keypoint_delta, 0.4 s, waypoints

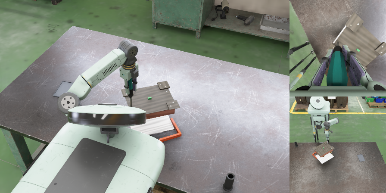R -89 1128 1246, -1 100 1, 62 0 78, 27. Base. Camera 1448, -1 69 73, 100 1 0

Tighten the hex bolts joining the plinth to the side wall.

R500501501516500520483500478 B500500500
